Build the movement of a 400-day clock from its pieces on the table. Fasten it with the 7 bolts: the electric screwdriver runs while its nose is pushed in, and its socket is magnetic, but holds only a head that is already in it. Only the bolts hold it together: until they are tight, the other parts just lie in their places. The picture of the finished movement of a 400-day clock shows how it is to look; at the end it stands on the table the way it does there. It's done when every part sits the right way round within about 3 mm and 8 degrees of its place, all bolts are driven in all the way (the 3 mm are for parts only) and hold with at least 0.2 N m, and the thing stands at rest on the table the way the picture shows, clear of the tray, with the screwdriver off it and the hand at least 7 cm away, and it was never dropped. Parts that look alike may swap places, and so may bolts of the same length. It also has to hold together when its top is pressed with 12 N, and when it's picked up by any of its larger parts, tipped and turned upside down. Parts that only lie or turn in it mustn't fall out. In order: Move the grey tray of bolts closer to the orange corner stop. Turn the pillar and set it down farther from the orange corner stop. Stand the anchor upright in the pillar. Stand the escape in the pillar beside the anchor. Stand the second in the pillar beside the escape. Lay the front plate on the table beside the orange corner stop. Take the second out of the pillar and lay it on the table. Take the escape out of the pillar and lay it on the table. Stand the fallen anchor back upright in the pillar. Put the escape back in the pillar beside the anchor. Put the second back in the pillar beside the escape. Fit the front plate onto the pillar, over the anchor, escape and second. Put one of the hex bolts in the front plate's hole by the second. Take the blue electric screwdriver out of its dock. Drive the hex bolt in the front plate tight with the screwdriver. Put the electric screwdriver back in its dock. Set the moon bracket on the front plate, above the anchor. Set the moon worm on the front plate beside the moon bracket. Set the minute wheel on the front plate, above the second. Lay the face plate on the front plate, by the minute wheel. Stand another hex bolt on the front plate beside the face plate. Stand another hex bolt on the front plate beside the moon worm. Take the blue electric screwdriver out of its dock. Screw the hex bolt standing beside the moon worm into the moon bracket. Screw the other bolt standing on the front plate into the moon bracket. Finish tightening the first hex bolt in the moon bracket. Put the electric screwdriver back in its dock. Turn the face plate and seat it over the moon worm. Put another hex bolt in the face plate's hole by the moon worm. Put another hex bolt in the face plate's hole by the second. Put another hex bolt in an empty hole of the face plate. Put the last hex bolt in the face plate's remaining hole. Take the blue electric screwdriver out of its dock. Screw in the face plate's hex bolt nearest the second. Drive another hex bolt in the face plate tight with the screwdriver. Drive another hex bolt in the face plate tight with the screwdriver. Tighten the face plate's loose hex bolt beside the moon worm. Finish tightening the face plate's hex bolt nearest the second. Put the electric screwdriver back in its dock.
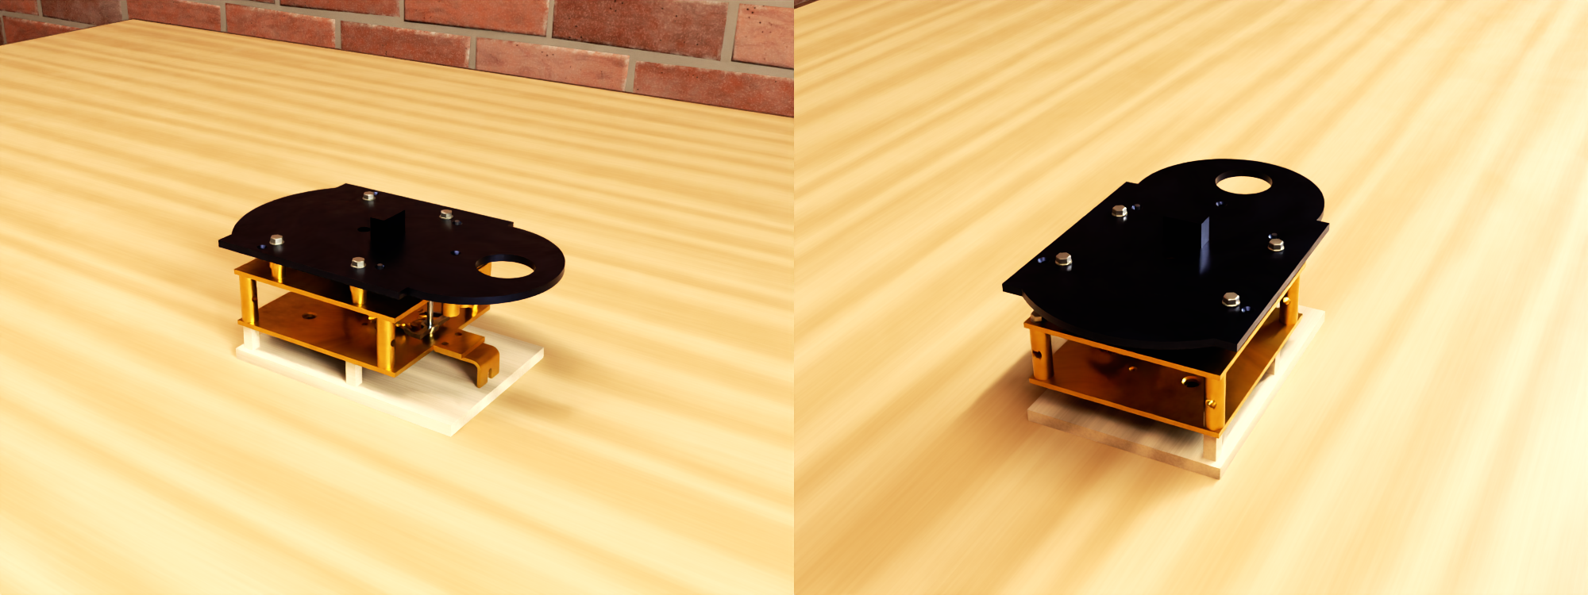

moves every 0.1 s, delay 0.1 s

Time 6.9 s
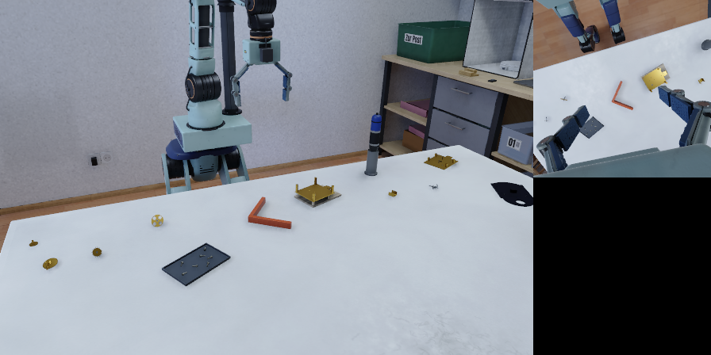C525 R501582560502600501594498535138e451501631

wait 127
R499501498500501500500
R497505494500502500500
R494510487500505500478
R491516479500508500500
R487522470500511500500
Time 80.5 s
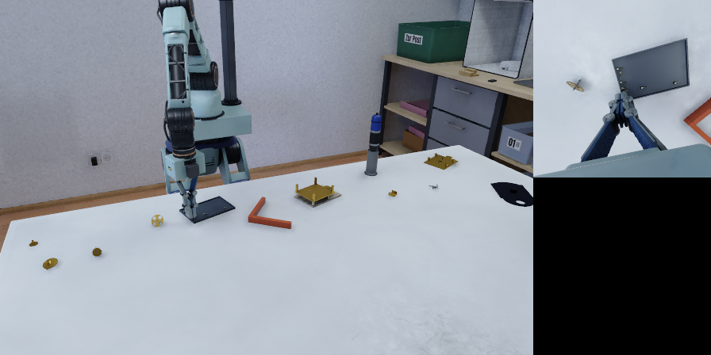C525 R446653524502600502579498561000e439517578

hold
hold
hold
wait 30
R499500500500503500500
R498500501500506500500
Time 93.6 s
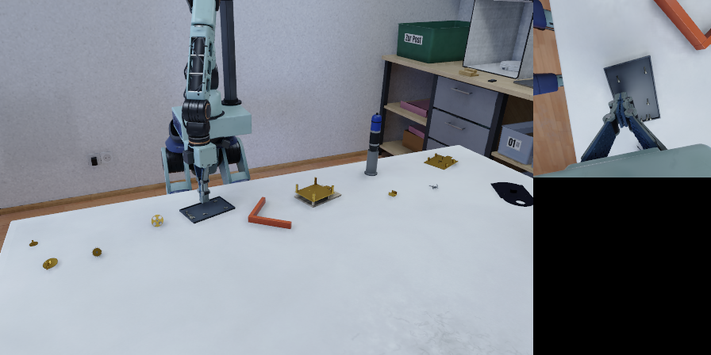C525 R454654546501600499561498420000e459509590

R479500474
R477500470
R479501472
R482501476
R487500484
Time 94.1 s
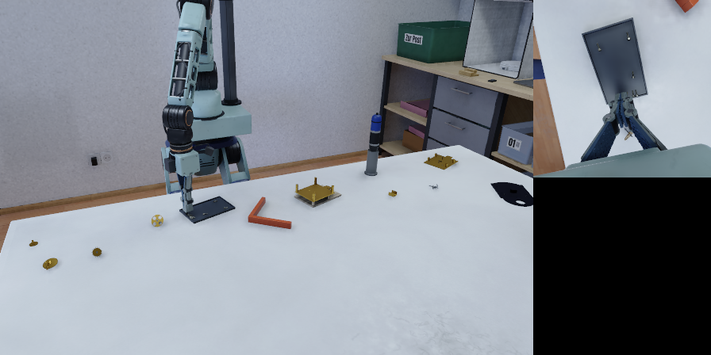C525 R443654532502600499561498420000e453514582

R492500490
R497500496
hold
hold
hold
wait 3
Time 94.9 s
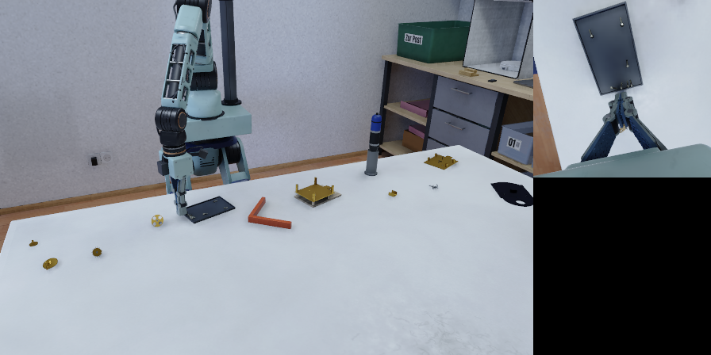C525 R440654527501600498561498420000e452516580

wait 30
R500502500
R501504500
R501505500
R502504501
R503503502
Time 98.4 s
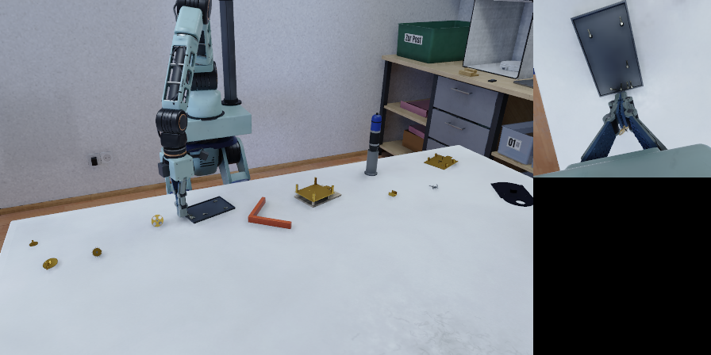C525 R440656527501600498561498420000e452517579

R505502504
R506500505
R508499507
R511500508
R512500509
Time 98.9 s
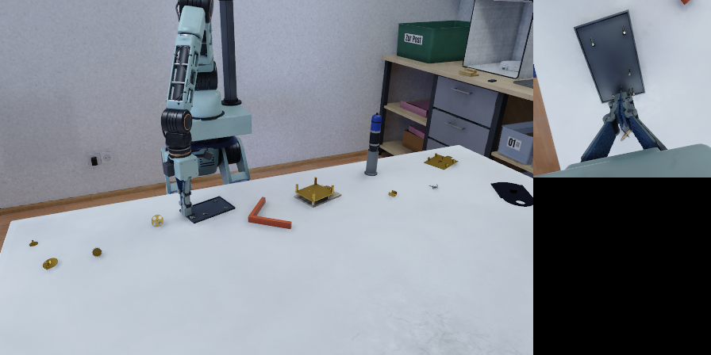C525 R443656530501600498561498420000e453517580

R512500509
R512500510
R512500510
R512499511
R512499510
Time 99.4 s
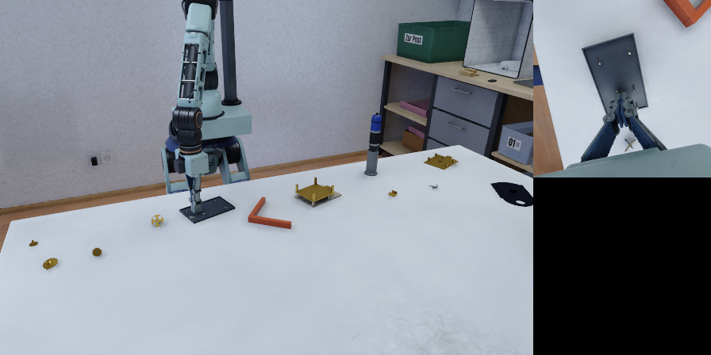C525 R450656535501600498561498420000e457515583

R512500510
R512501510
R512501510
R510500508
R506500505
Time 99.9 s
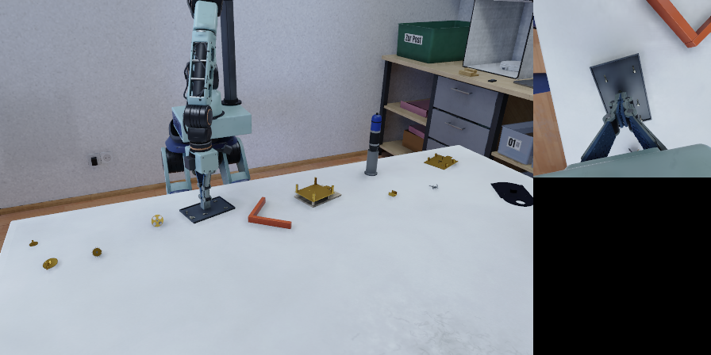C525 R456656540501600498561498420000e460513586

R503500503
R501500501
hold
hold
hold
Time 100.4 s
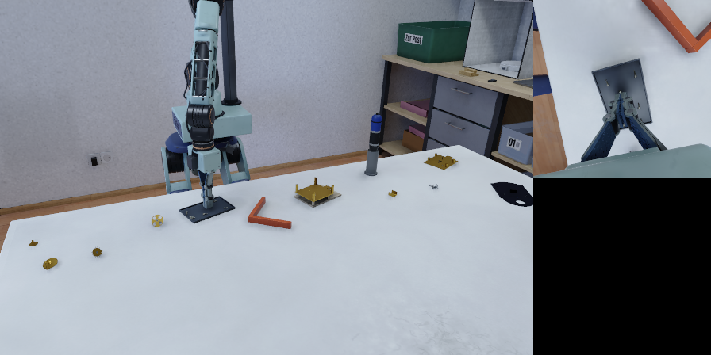C525 R458656541501600498561498420000e461512587

R499499499
R497497498
R495495496
R494494495
R495495497
hold
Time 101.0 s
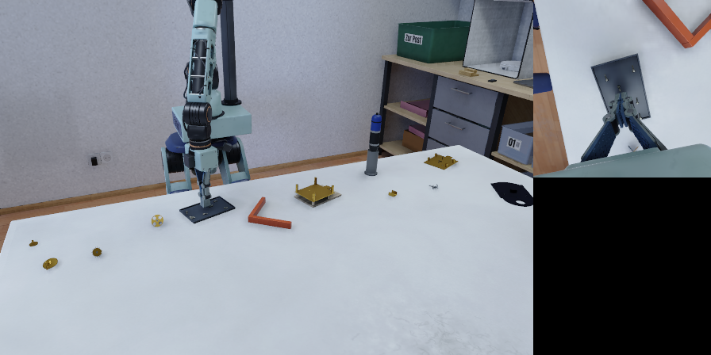C525 R455654540501600498560498420000e460512587

hold
R500500499
hold
R499500499
R495500494
R488500488
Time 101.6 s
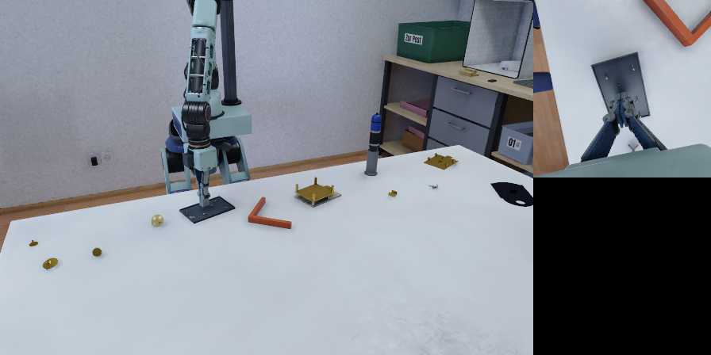C525 R455654539501600499561498420000e460511587

R481501480
R477501476
R476501475
R478502479
R486504486
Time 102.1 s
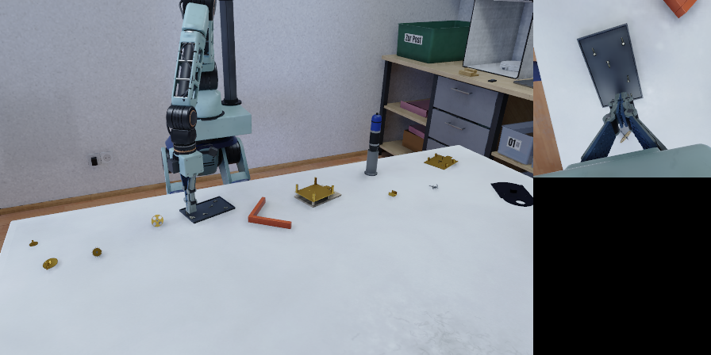C525 R445654529502600499561498420000e455516581

R495506494
R501504499
R503502502
R505501503
R506500505
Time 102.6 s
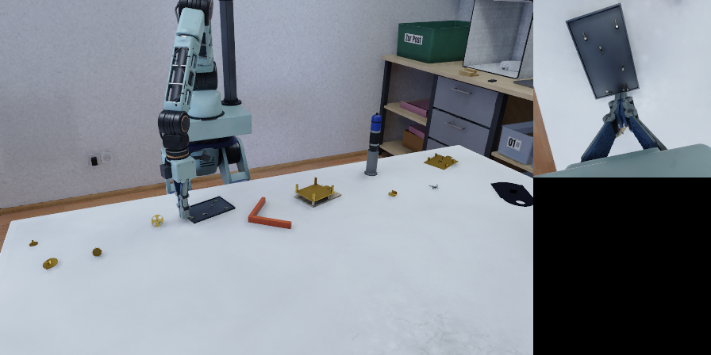C525 R442656525502600499561498420000e453518578

R509500507
R511500509
R512500509
R511500509
R512500510
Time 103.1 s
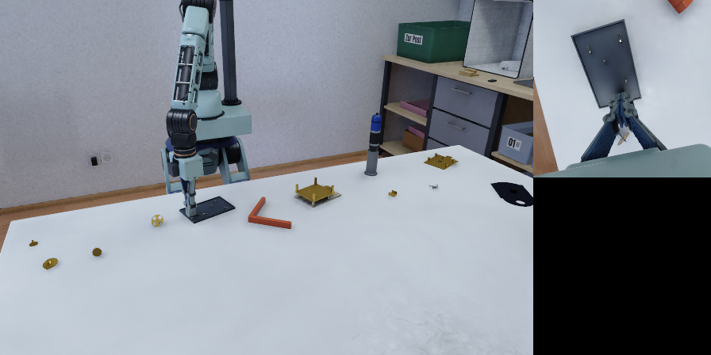C525 R446656529501600498561498421000e456517580

R512500510
R511500510
R511500510
R508500508
R505500505
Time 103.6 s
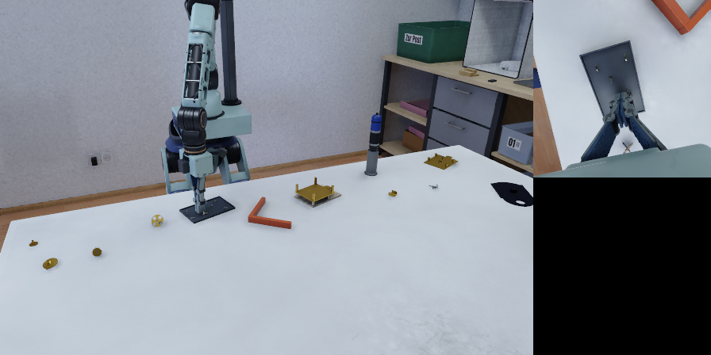C525 R453656534501600498561498420000e459514583

R503500503
hold
hold
hold
hold
R498499498
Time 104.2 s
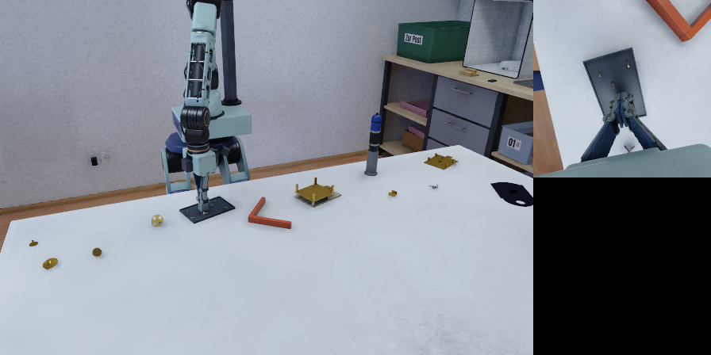C525 R455656536501600498561498420000e460514584

R496497497
R495494496
R495493496
R496495497
hold
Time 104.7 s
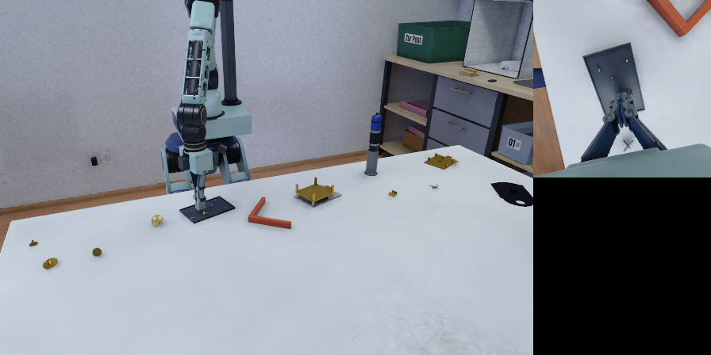C525 R452654535501600499561498420000e459513585

hold
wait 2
R498500498
R494500492
R488501485
R482501478
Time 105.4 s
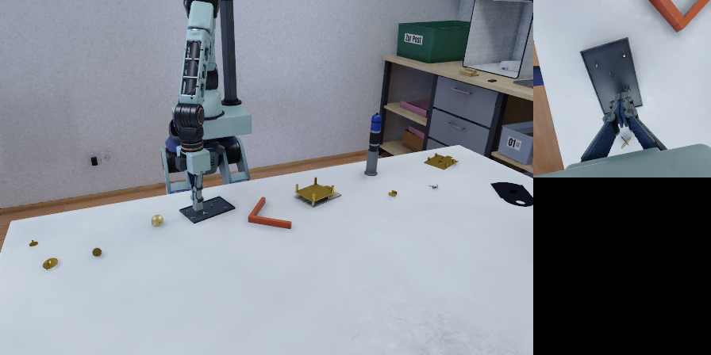C525 R450654532501600498561498421000e458514584

R481502476
R485505482
R492506489
R498505496
R502503501
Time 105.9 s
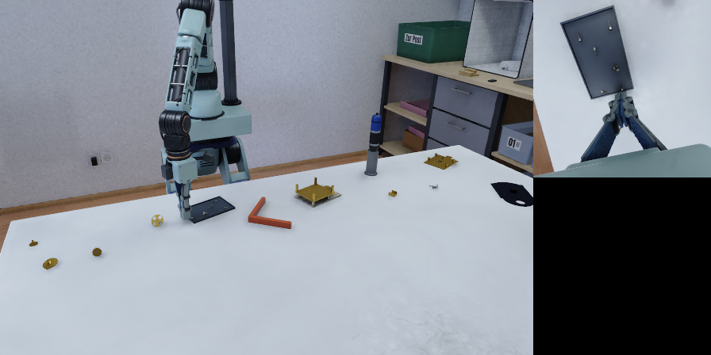C525 R443656522502600499561498420000e454519578

R504502504
R506500505
R509499506
R509499507
R507500506
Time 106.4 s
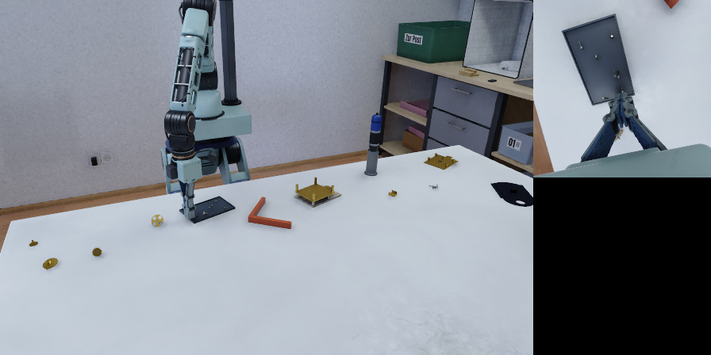C525 R446656525501600498561498421000e455518578

R505500505
hold
R501500501
hold
hold
hold
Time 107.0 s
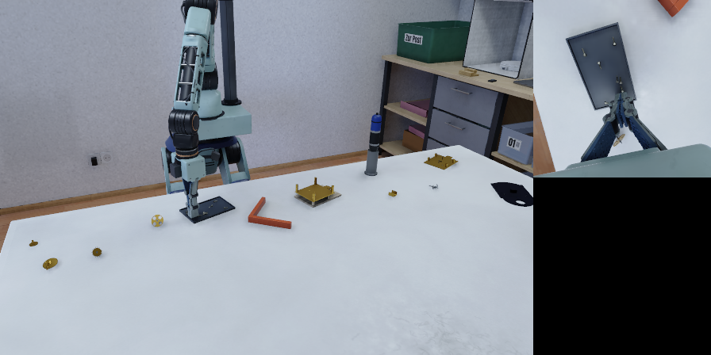C525 R448656527501600498561498420000e457518580

R498499498
R496497497
R494495496
R494493496
R497495497
hold
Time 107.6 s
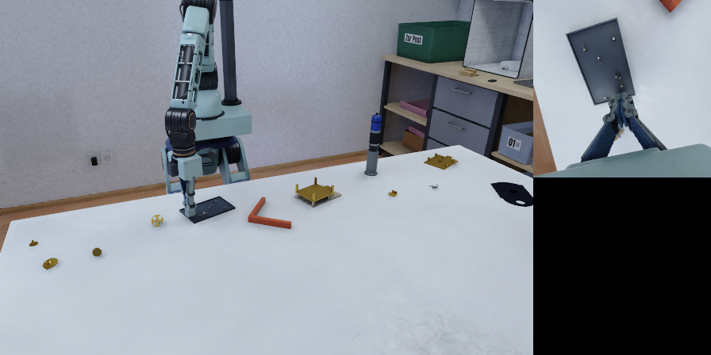C525 R446654525501600499561498420000e456517580

hold
R500500500
hold
R498500501
R494500504
R489500507
